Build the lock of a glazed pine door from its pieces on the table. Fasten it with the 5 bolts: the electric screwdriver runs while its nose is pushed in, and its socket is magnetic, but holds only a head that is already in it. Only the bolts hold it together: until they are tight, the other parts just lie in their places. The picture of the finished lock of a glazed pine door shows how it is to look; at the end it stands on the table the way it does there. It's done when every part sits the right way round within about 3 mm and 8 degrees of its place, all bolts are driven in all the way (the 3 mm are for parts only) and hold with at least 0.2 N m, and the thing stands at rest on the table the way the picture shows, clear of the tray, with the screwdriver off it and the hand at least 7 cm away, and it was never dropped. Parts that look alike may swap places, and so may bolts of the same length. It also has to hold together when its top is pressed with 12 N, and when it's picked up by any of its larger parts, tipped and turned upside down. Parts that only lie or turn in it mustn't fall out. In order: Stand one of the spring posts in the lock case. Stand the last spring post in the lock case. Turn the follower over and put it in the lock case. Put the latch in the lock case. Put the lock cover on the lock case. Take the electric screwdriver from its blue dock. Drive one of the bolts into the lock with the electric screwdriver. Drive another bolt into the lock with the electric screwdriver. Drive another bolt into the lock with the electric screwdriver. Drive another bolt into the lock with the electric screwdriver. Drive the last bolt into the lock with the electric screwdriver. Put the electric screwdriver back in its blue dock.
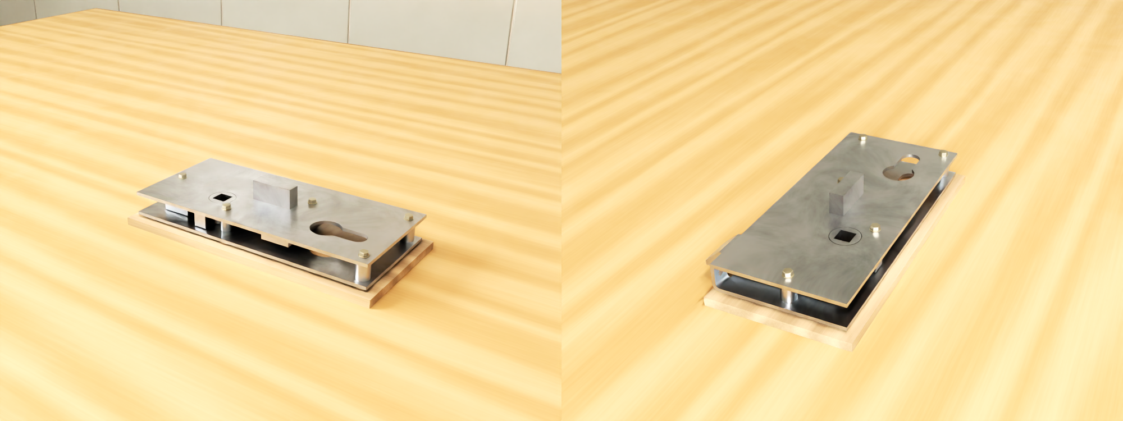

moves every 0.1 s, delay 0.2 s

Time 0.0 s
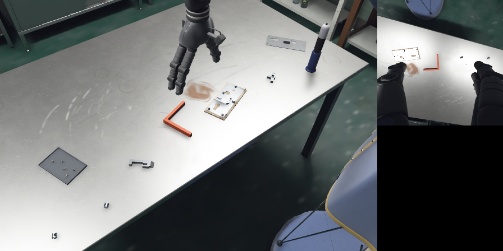C549 R505656444500600500433500426153t500408677i515590678m485590678e606573489

R501499499
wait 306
R500500498
Re496498503
hold
Re496495507
Re495496508
Re495494509
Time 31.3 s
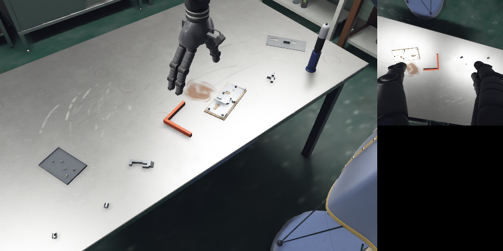C549 R505656444500600500433500426153t500408677i515590678m485590678e606572490

Re494494509
Re494492509
R501500499e494493510
Re494493510
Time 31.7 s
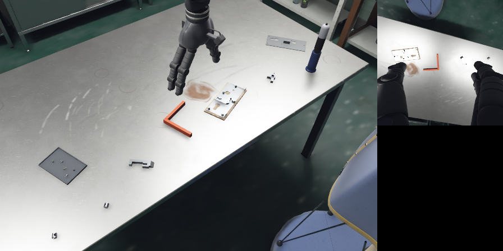C549 R505656444500600500433500426153t500408677i515590678m485590678e604569493

Re494491510
Re493491509
Re493491509
Re493491509
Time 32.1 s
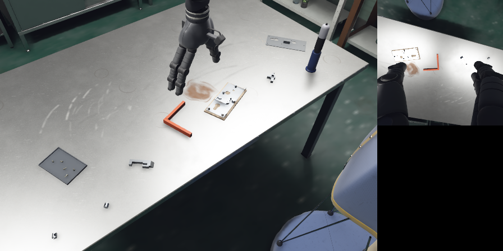C549 R505657444500600500433500426153t500408677i515590678m485590678e602564497

Re492491509
Re493491508
Re493491508
Re493492507
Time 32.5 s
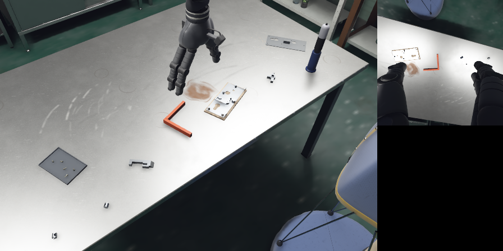C549 R505657444501600500433500426153t500408677i515590678m485590678e599560500

Re493493507
Re494493506
R500498499e494493505
hold
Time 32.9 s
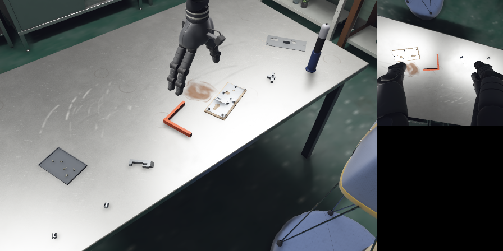C549 R505657444500600500433500426153t500408677i515590678m485590678e597555503

Re495495504
R501499498
Re495494504
hold
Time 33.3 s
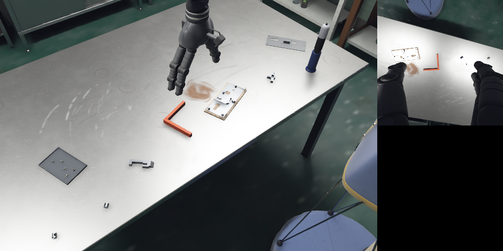C549 R505657444500600500433500426153t500408677i515590678m485590678e595553504

R500497499
hold
hold
hold
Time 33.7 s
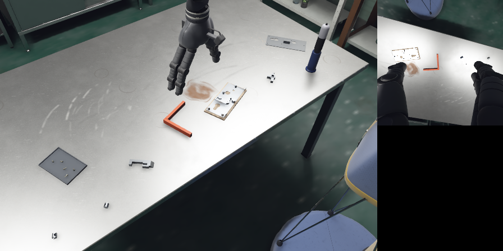C549 R505657444500600500433500426153t500408677i515590678m485590678e594551505

hold
hold
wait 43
B500500504
B500500513
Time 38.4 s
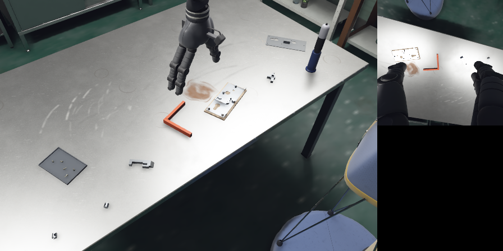C549 R505656444500600500433500426153t500408677i515590678m485590678e594551505

B500500524
B500500535
B500500547
B500500556
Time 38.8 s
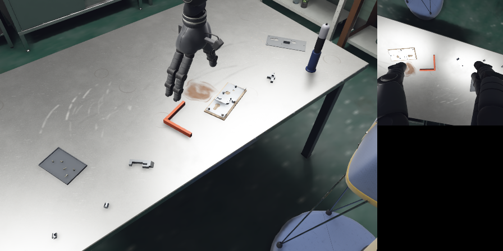C549 R503656438500600500435500424153t500408677i515590678m485590678e590551503

B500500564
B500500570
B500500575
B500500577
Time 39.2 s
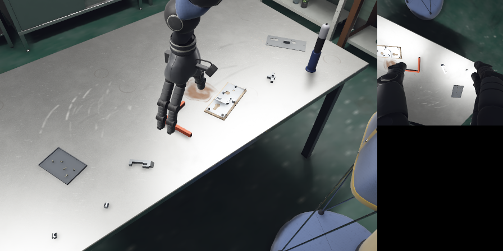C549 R495656406500600500451500413153t500408677i515590678m485590678e572551488

B500500579
B500500578
B500500575
B500500570
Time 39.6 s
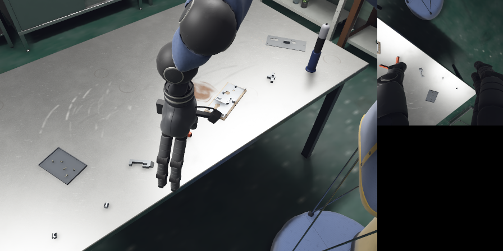C549 R495656371500600500469500405153t500408677i515590678m485590678e551551464

B500500564
B500500557
B500500546
B500500536
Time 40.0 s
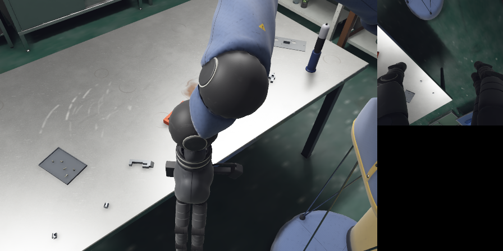C549 R502656335500600500490500400153t500408677i515590678m485590678e537551437

B500500525
B500500513
hold
hold
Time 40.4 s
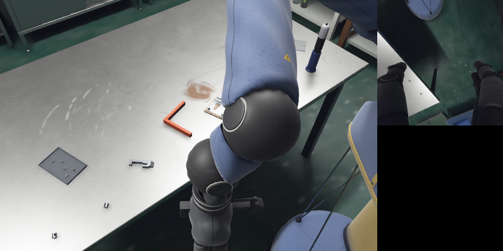C549 R509656315500600500502500400153t500408677i515590678m485590678e532551422

hold
hold
hold
hold
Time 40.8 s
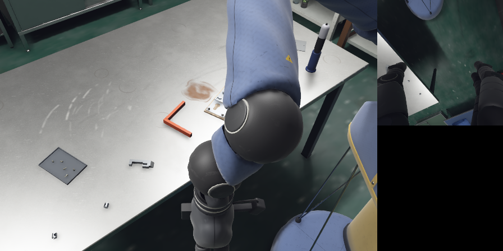C549 R509656315500600500502500400153t500408677i515590678m485590678e532551421

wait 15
Rt500501500i500499500m500499500
R498503503500502500500t500509500i500491500m500491500e500500501
R492509508500504500500t500512500i500488500m500488500e502496503
R485516513500507500500t500511499i500489499m500489499e498501507
R480521517500510500500t500508499i500490499m500490499
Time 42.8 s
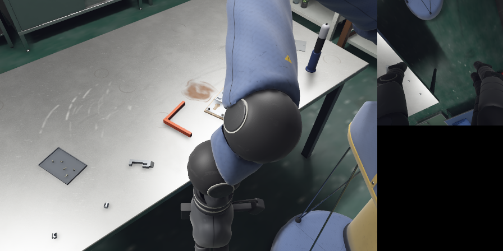C549 R508657316500600500501500400153t500411677i515587679m485587679e532550422

R476527520500512500500t500506500i500489500m500489500
R473530523500513501500t500506500i500488500m500488500
R473531524500513501500t500506500i500488500m500488500e485523516
R474530524500513500500t500507500i500488500m500488500
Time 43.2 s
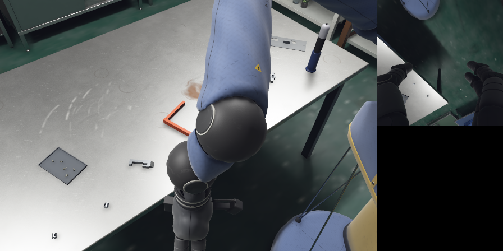C549 R500666323501600500487500401125t500424677i515571678m485571678e529554426

R472531524500514501500t500508500i500488500m500488500
R472532524500514501500t500509500i500488500m500488500
R472531525500513501500t500509500i500488497m500488497e488525514
R472531525500514501500t500509500i500488491m500488491
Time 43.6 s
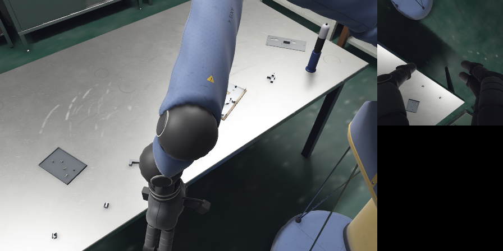C549 R489678332501600500470500405104t500432677i515558678m485558678e522564433

R472531525500514501500t500510500i500487485m500487485
R472531525500514500500t500510500i500488486m500488486
R471530524500513500500t500511494i500489491m500489491e491525509
R472531524501513501500t500512489i500490497m500490497
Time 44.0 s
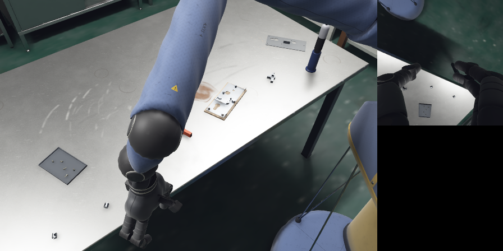C549 R474694345501600500449500414072t500444677i515539669m485539669e518575440

R472530524500514501500t500512484i500489499m500489499
R471531525500514501500t500512488i500495500m500495500
R471531525500514501500t500509493i500495500m500495500
R472531523500513501500t500507498e494527504
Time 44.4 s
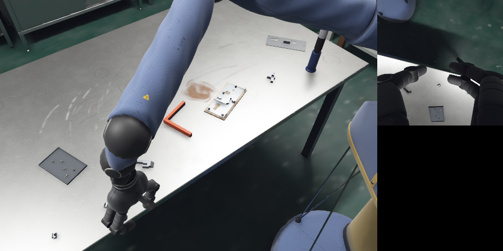C549 R461708355501600500432501427043t500461666i515526660m485526660e514586445

R472530523500513501500t500505500
R473529524501514501500t500505500e494534505
R474527522501513502500
R477526520500511501500t500505499i500497499m500497499
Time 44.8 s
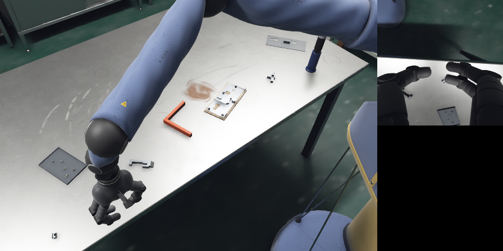C549 R448722366502600500419501442028t500471659i515521660m485521660e511597447

R480522517500510501500t500507497i500495498m500495498
R483518514500509501500t500509496i500493497m500493497
R486515511500507501500t500501501i500502501m500502501
R489511508500505501500
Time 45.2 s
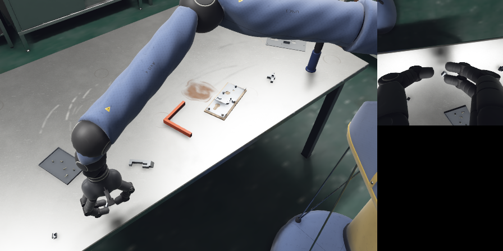C549 R438734376501600500410501457019t500477658i515519659m485519659e509609449

R494507505501503501500
R498502502
Ri500501500m500501500
hold
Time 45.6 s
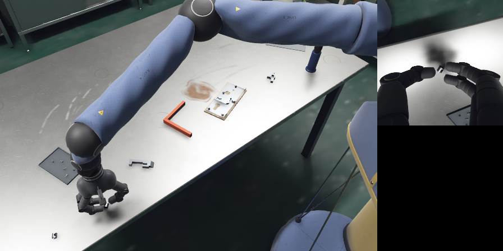C549 R432740380501600500406501465019t500479658i515520660m485520660e509615448

hold
R501498499
hold
hold
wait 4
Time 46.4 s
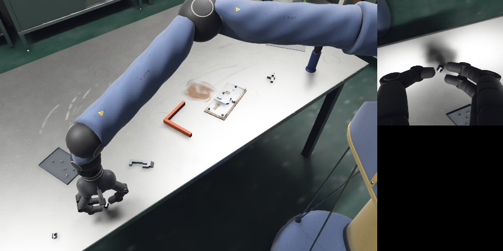C549 R432740380500600500406501465020t500478659i515521660m485521660e509615448

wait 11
R501499499
R501504496
R502510494
R502512495
R501511498e499509493
R501506499
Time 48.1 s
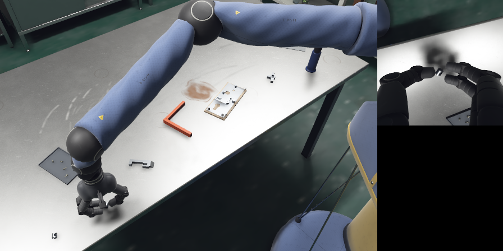C549 R432742378501600500406501465020t500478659i515521660m485521660e509616447

hold
hold
Rt500505500i500495500m500495500
hold
Rt500505500i500495500m500495500
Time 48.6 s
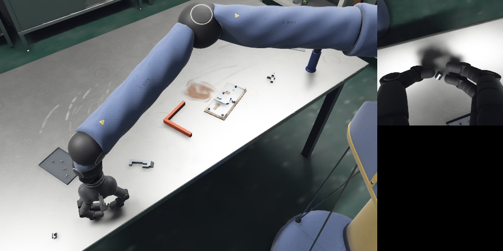C549 R432745378501600500406501465020t500478659i515521660m485521660e508618446

Rt500503500i500495500m500495500
Rt500503500i500495500m500495500
Rt500503500i500495500m500498500
Rt500498500i500495500m500500499
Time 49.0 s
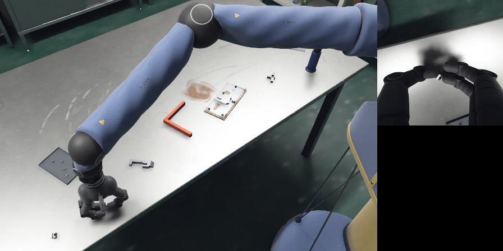C549 R432745378500600500406501465010t500484659i515515660m485516660e508618446

Rt500500499i500500499m500498499
Rt500502499i500500499m500497499
Rt500505498i500499499m500496499
Rt500504498i500498499
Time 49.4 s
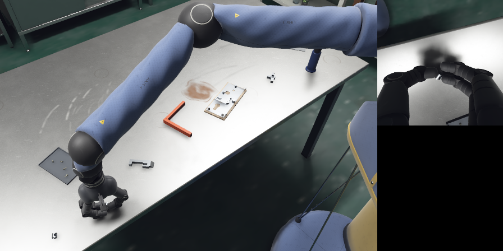C549 R432745378500600500406501465006t500484659i515510660m485514660e508618446

Rm500496498
Rm500495498
Ri500499500
hold
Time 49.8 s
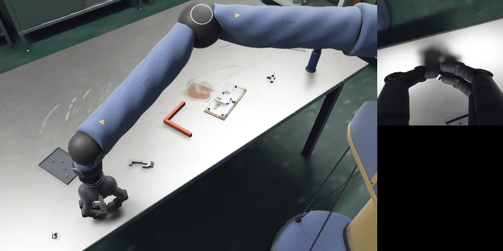C549 R432745378500600500406501465003t500486658i515509659m485513661e508618446

hold
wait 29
Rt500503499
hold
hold
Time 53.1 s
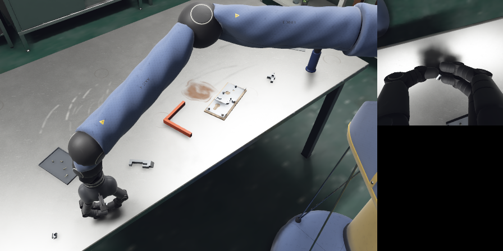C549 R432745378500600500406501465003t500485658i515508659m485513660e508618446

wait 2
R501497500
R501490500
R503483503499499500500
R508480512495499500500
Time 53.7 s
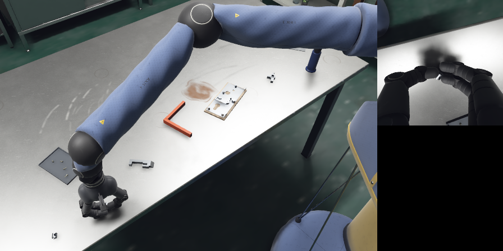C549 R432745378500600500406501465003t500486659i515508659m485513660e508618446

R513481523492499500500e505488550
R516482532489499499500e510487563
R518483536487499499500i500499500m500495498
R521485538486499498500
